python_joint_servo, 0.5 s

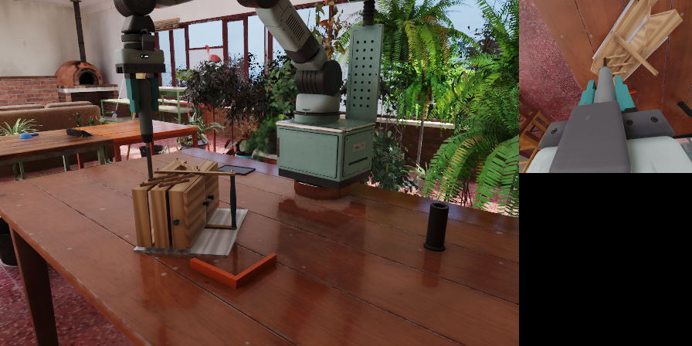R joints -1 45 -14 63 10 73 85, 600 -88 1088, 0 0 -100, -99 11 0, 35. Camera 1039 683 1165, -70 -66 -27, -68 73 -1
arm.servo_j([-0.024, 0.794, -0.237, 1.095, 0.175, 1.282, 1.485])
arm.gripper.move(0.035)

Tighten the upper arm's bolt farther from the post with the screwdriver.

arm.servo_j([-0.026, 0.795, -0.239, 1.105, 0.172, 1.271, 1.485])
arm.gripper.move(0.000)
